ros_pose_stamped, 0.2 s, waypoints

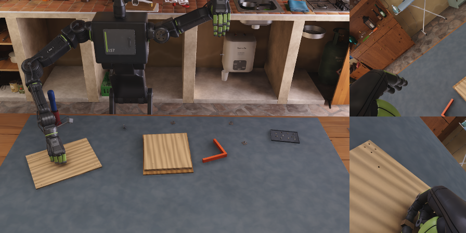R 560 -253 3, 2 1 -100, 88 48 2, 0, tips 18 36 106, 20 55 107, 6 43 72, -10 40 64, -21 39 58. L 359 470 616, 0 0 -100, -100 0 0, 96, tips 15 12 123, 21 -106 124, 4 -106 125, -13 -107 122, -28 -104 102. Base. Camera 1877 290 1201, -82 0 -57, 0 100 1
right_pose: {position: {x: 0.5597, y: -0.2527, z: 0.0029}, orientation: {x: 0.511, y: 0.860, z: 0.009, w: 0.005}}
right_gripper: {position: 0.0000}
right_thumb: {thumb_x: 0.0182, thumb_y: 0.0360, thumb_z: 0.1057}
right_index: {index_x: 0.0196, index_y: 0.0547, index_z: 0.1073}
right_middle: {middle_x: 0.0064, middle_y: 0.0433, middle_z: 0.0720}
right_ring: {ring_x: -0.0096, ring_y: 0.0403, ring_z: 0.0642}
right_little: {little_x: -0.0211, little_y: 0.0393, little_z: 0.0582}
left_pose: {position: {x: 0.3588, y: 0.4704, z: 0.6156}, orientation: {x: 0.708, y: -0.707, z: -0.001, w: 0.001}}
left_gripper: {position: 0.0960}
left_thumb: {thumb_x: 0.0150, thumb_y: 0.0120, thumb_z: 0.1231}
left_index: {index_x: 0.0211, index_y: -0.1056, index_z: 0.1242}
left_middle: {middle_x: 0.0040, middle_y: -0.1062, middle_z: 0.1253}
left_ring: {ring_x: -0.0126, ring_y: -0.1069, ring_z: 0.1215}
left_little: {little_x: -0.0281, little_y: -0.1044, little_z: 0.1022}
base: {forward: 0.0000, left: 0.0000, turn_left: 0.000}

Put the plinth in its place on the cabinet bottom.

right_pose: {position: {x: 0.5583, y: -0.2531, z: 0.0053}, orientation: {x: 0.510, y: 0.860, z: 0.009, w: 0.004}}
right_gripper: {position: 0.0002}
right_thumb: {thumb_x: 0.0200, thumb_y: 0.0540, thumb_z: 0.0950}
right_index: {index_x: 0.0224, index_y: 0.0387, index_z: 0.0966}
right_middle: {middle_x: 0.0064, middle_y: 0.0433, middle_z: 0.0692}
right_ring: {ring_x: -0.0096, ring_y: 0.0403, ring_z: 0.0613}
right_little: {little_x: -0.0203, little_y: 0.0393, little_z: 0.0558}
left_pose: {position: {x: 0.3584, y: 0.4704, z: 0.6157}, orientation: {x: 0.707, y: -0.707, z: 0.000, w: 0.001}}
